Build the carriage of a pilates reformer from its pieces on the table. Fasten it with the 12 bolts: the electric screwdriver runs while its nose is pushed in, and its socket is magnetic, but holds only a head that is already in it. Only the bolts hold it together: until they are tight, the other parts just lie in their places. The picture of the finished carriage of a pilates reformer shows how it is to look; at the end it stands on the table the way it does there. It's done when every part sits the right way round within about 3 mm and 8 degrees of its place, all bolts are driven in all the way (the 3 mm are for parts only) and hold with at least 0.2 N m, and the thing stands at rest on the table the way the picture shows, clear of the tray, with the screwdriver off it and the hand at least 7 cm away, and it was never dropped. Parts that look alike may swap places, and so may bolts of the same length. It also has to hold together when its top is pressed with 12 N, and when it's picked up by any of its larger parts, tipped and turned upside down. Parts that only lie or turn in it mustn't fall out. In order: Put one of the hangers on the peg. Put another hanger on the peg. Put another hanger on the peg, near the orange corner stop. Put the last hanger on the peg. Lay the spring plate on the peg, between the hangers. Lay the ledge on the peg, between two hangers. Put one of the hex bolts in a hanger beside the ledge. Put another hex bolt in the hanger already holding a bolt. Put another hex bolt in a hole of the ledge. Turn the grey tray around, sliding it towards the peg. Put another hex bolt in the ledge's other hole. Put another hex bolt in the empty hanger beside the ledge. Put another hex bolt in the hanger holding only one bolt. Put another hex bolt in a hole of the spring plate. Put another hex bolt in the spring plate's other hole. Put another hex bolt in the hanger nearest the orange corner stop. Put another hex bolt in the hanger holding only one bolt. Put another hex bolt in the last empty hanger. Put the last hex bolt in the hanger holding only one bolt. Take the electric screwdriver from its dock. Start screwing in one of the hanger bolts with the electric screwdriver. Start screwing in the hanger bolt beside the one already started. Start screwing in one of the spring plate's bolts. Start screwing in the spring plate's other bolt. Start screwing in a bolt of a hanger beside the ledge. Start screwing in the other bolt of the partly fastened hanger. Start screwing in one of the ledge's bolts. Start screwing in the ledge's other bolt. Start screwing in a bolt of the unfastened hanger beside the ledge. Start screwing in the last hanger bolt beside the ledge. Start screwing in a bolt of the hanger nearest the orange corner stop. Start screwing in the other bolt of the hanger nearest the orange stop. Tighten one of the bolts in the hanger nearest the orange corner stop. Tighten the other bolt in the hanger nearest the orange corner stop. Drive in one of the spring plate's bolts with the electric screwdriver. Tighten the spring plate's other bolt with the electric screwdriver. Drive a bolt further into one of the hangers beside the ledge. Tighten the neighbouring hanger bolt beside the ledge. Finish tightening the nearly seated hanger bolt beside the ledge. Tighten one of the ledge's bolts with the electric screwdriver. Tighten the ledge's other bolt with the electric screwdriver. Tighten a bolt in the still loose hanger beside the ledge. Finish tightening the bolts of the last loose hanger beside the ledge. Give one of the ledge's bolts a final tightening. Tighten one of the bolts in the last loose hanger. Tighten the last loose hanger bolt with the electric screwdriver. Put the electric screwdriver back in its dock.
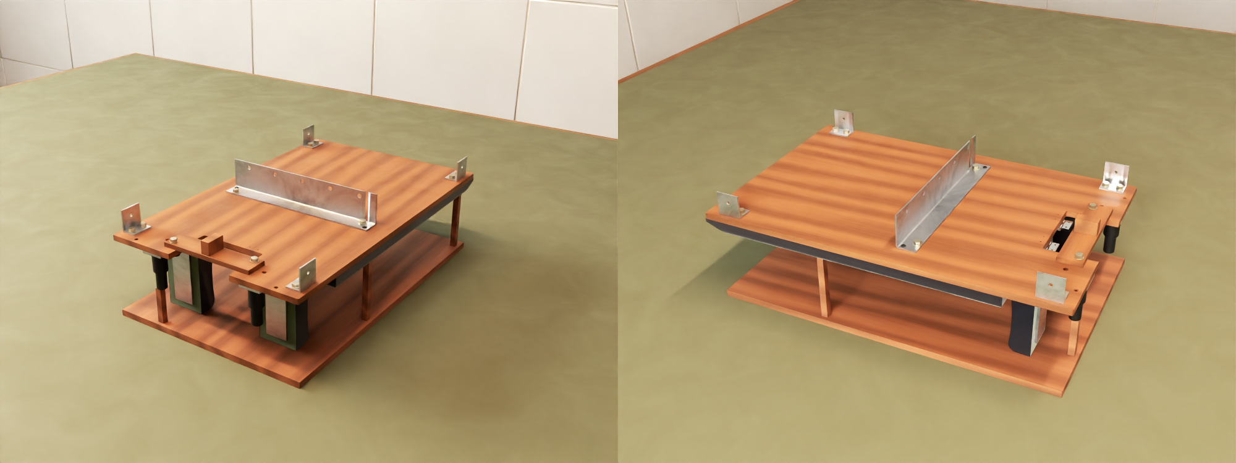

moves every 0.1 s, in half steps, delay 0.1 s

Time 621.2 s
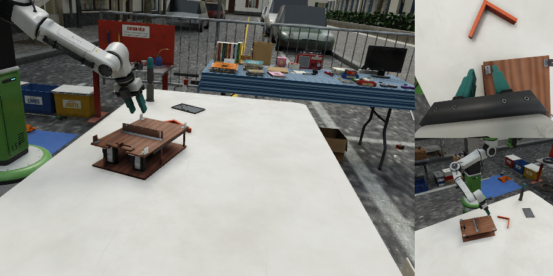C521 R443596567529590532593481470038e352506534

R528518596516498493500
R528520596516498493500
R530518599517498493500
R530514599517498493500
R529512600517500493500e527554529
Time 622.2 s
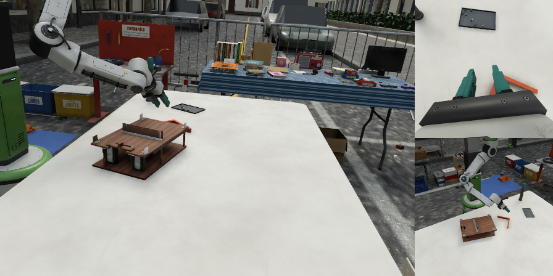C521 R459603617537573557592480465038e368534548

R532512599519500497500e534554551
R530512599516500499500
R532512599516502501500e538550561
R533510601516502501500
R533510601516502501500
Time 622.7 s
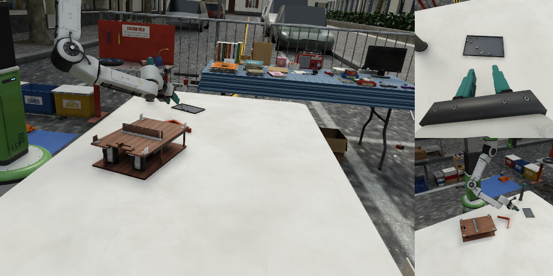C521 R469607647538562569591486462038e379547562

R532512599518502503500
R530512597518502503500e529540578
R530508595516502503500
R529508588513502504500
R527508580511502504500
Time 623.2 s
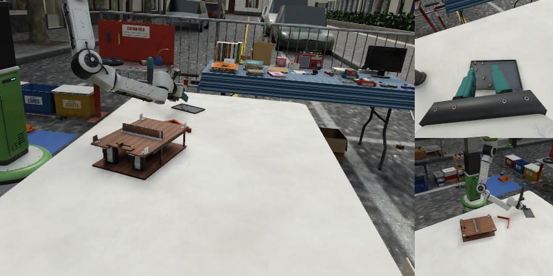C521 R477610674537551578591495460038e389558582

R522506563510502504500
R517502542508502501500
R511500518
hold
hold
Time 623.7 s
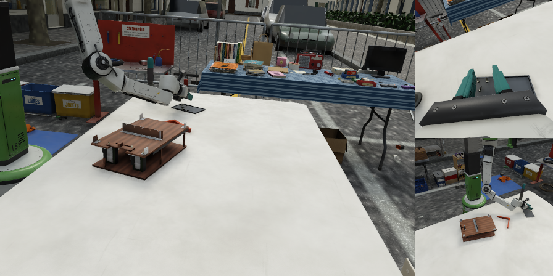C521 R482611686537547581591500459038e395561594

hold
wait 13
R500502502500496500472
R500506502500490500500
R500508502500490500500
R500508502
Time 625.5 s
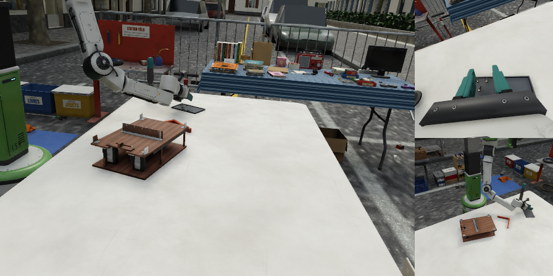C521 R482612686535547581592500460038e396561595

R500510502
R502512500
R502512500
R500510500
R500508500
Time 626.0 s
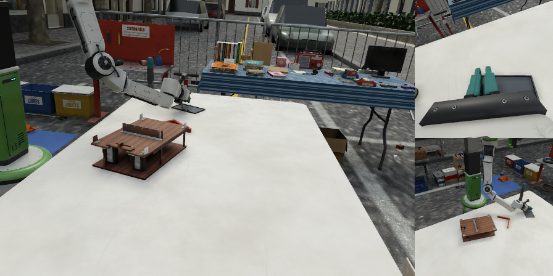C521 R482615686532547582593500464010e396561597

R502508500
R502510500
R502510500
R500508502
R500506502
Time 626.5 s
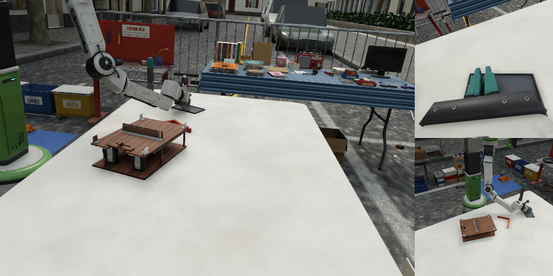C521 R482618686532547582593500464010e397562599

R500504500
R500504500
R498504500
R498504500
R500504500
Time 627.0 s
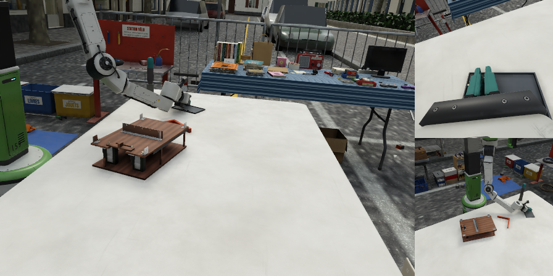C521 R482619687532547582593500463010e397562600

R500504500
R500500500
hold
hold
hold
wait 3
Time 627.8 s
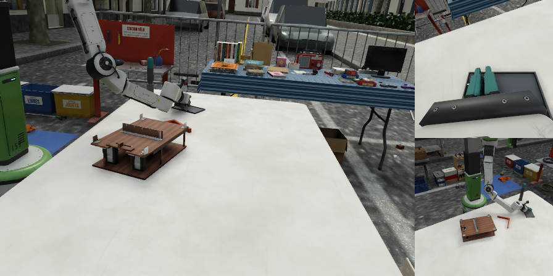C521 R482619687532546582593500463010e396562600

hold
hold
hold
R500498500
R500496500500500500490
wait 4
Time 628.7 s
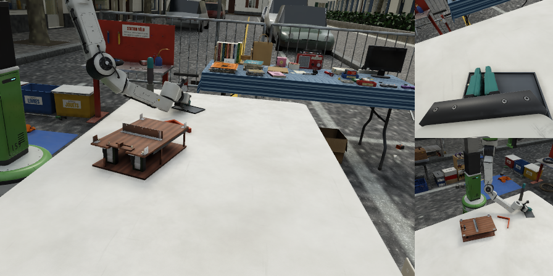C521 R482619687532546582593500463010e397562600

hold
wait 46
R500496500
R500490500
R499480496
R498466489500502502500
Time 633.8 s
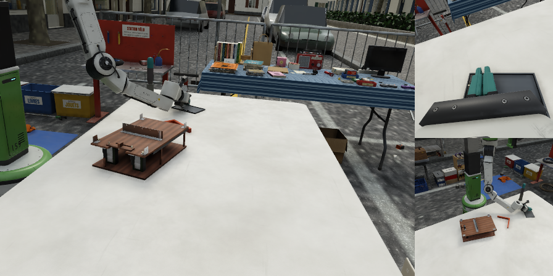C521 R482618687532547582593500463006e397562599

R494460475499504506500
R488464453498508510500
R479474433498514514500
R474484418497516518500
R471490410496518522500
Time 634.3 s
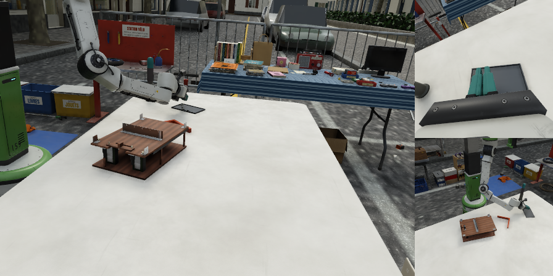C521 R479609675536551578589507455006e393559586

R472492404496520522500
R472492402496520522500
R473490400496518522500e463466435
R473490400496518522500
R472490402496520522500
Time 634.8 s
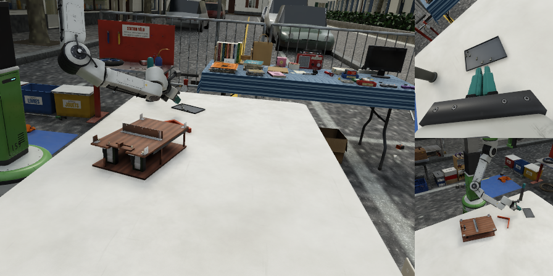C521 R471607649538561570577521439006e383550566

R470492401496520522500
R470492403496520522500e459460454
R472492406497520520500
R471490408497520520500
R472488406496520522500
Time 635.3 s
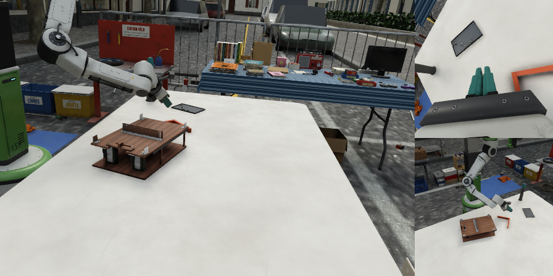C521 R463605622538570560558532425006e372539553

R472484404496518522500
R472482404497518520500e465456468
R471478408497518520500
R471476410497518520500
R473476410497520520500
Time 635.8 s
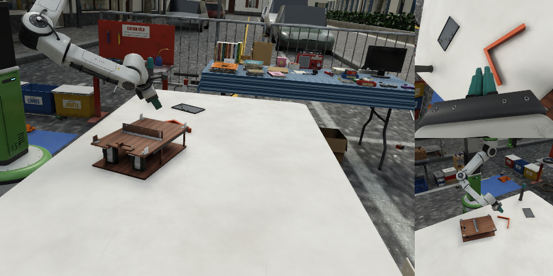C521 R455600597534579551537539416006e362526543

R473474410497520520500e475454477
R473466412495518519500
R474462414495516519500
R476462417497516518500
R474472414497518518500
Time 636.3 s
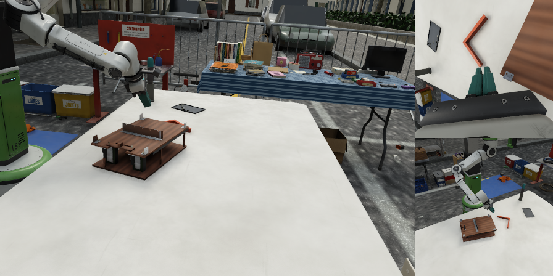C521 R447591573527586543514540410006e356512536

R471488412497520520500
R471506410497520520500e493480495
R471516412497518520500
R470516414495518519500
R470504414495518519500
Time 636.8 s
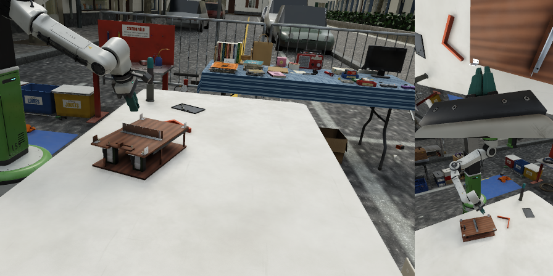C521 R439590549518591537491539408006e353504533

R473490412497518518500
R473480412497518518500
R470486414495518519500
R470502414495518519500
R470516414497518520500
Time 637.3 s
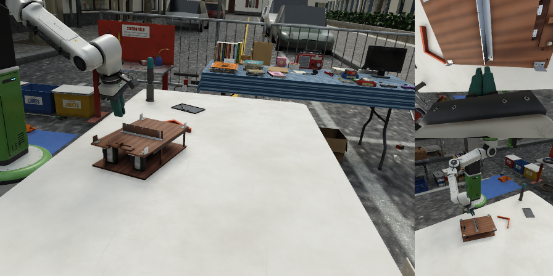C521 R432588527509595531471532410006e356497531

R471516412497518520500
R470510414495518517500
R471500420495516517500
R477498433495514515500
R484500453496510511500
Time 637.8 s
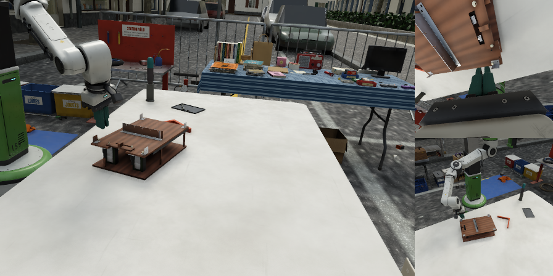C521 R423591502496596528450522416006e365498531

R489504472499506508500
hold
hold
R500500500
hold
hold
